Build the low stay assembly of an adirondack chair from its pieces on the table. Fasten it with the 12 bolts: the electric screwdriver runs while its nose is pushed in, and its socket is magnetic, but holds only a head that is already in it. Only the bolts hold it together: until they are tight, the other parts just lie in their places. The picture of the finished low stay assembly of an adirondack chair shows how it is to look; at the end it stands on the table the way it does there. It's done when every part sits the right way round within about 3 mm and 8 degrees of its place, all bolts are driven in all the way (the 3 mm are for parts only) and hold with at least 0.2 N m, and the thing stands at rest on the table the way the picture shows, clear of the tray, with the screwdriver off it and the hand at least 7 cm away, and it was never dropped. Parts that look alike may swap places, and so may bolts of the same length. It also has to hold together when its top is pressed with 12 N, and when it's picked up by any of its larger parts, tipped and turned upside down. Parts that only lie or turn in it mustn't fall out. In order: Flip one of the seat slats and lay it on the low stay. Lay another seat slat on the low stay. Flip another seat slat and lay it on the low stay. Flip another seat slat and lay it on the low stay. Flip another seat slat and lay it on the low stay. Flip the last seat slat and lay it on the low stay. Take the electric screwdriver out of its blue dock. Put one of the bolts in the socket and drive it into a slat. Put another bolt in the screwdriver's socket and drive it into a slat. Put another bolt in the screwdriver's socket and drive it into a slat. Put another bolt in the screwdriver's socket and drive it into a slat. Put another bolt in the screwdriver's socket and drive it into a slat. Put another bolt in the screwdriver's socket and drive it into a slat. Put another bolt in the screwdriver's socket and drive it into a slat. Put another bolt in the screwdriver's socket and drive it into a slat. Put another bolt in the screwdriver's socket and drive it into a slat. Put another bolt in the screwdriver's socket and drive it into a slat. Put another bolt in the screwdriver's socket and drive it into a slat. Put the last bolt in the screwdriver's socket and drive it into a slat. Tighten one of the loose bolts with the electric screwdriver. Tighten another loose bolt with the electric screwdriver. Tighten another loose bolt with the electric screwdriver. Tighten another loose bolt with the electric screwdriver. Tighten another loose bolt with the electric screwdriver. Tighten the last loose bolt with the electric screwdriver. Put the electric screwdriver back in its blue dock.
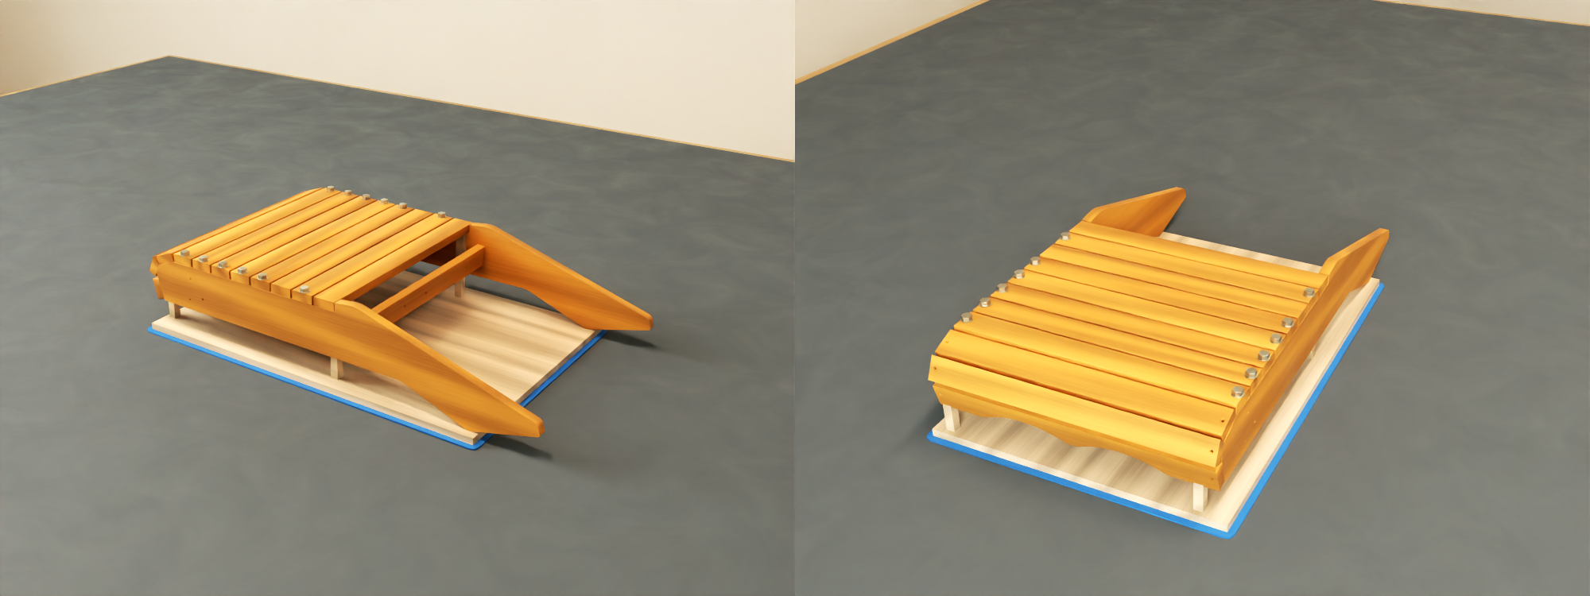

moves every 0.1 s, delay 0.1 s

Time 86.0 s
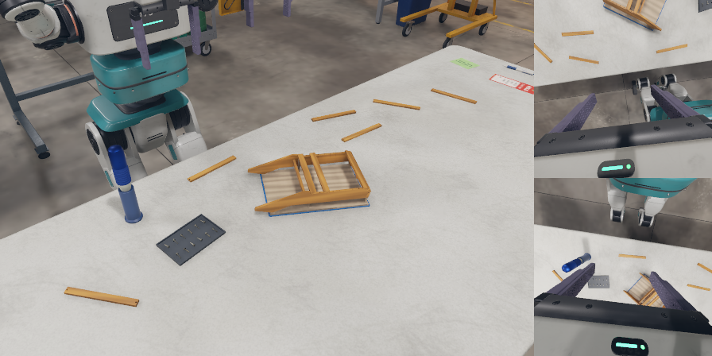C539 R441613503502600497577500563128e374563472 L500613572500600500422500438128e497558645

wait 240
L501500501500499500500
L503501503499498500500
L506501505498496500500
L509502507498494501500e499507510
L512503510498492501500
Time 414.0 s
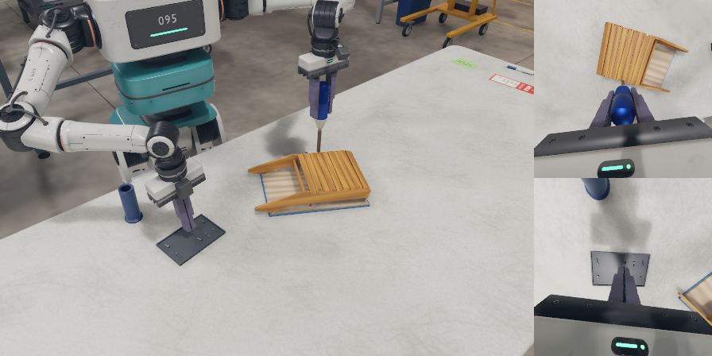C539 R453693440514599501580489559002e368622441 L536654508503600499415502447037e551596580

R517490517512532493500
R517490518513532494500
R516489518514531494500
R515487517515530495500
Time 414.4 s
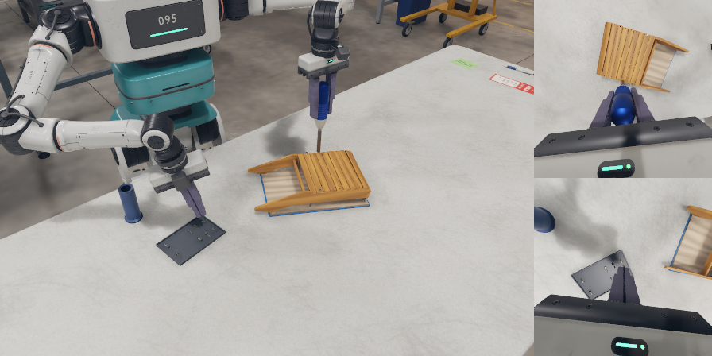C539 R459689447524597508595475519002e367624442 L536654508503600499415502447037e551596580

R514487518516530496500
R515487518517530496500
R515488518518529497500
R515487518519528498500
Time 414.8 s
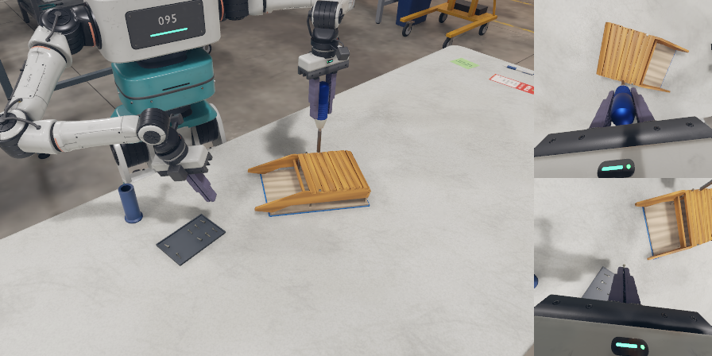C539 R465683454536592516590470468002e364627443 L536654508503600499415502447037e551596580

R515488516520527498500
R515488514520525499500
R513489511518521499500 L500503500
R511492510515517500500
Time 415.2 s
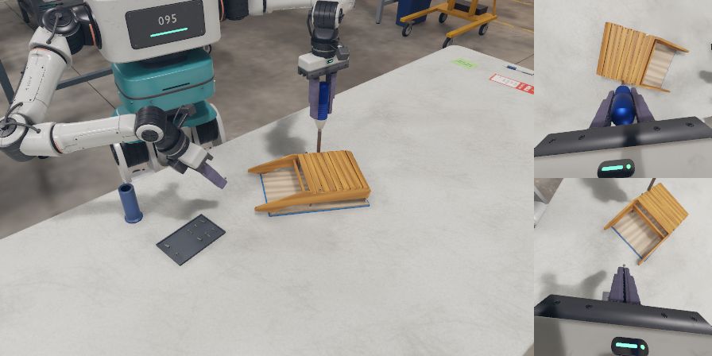C539 R472677462548584526565487425002e363632445 L536654508503600499415502447037e551596580

R508495508511512500500 L500502500
R505496506507507500500 L500500500
R502498502503503500500
R501499500 L500500500
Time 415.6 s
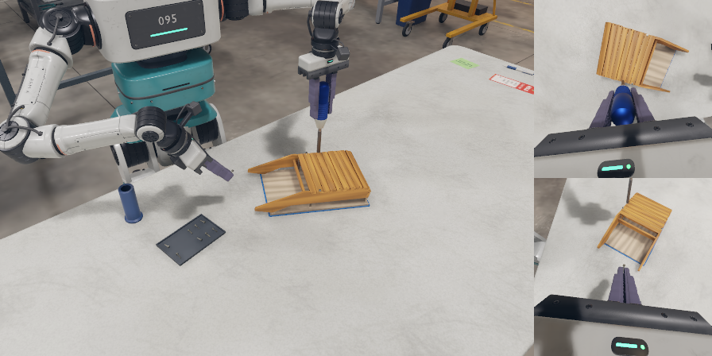C539 R475675465552580530552499414002e363633446 L536654508503600499415502447037e551596580

hold
R500500500500500500500
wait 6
L500500500500499500500
L500498500500496500500
L501496500500494500500
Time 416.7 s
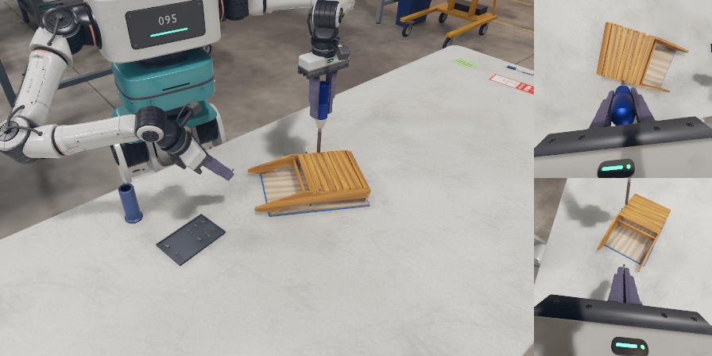C539 R475675465552580530551499414002e363633446 L536654508503600499415502447037e551596580

L500495501
L500494501
L500494500
L500495500
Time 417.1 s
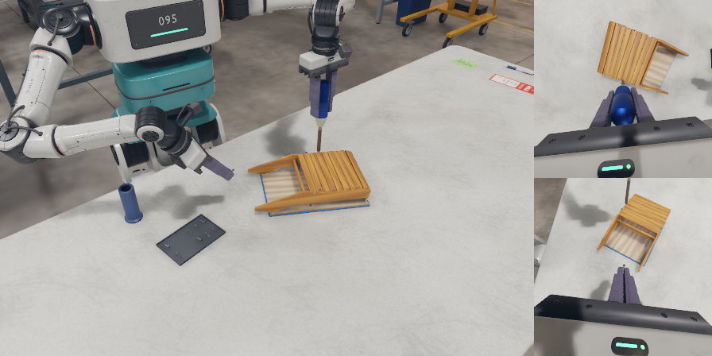C539 R475675465552580530551499414002e363633446 L537653508503600499418502442037e551595580

hold
hold
hold
hold
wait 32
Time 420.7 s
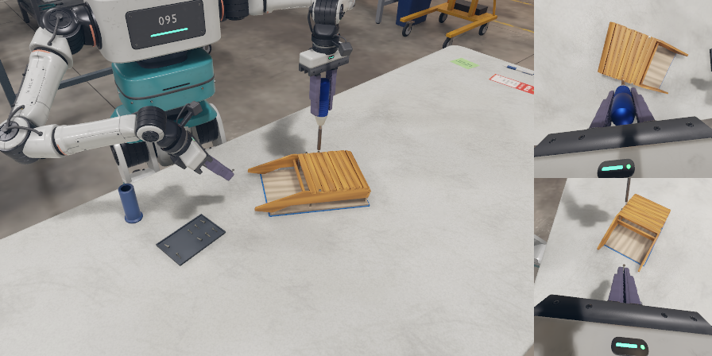C539 R475675465552580530551499414002e363633446 L537652508503600499418502442037e551595580

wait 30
L496493497499501502500
L490485493498502504500
L477485484494506508500
L462491475490511514500e500500495
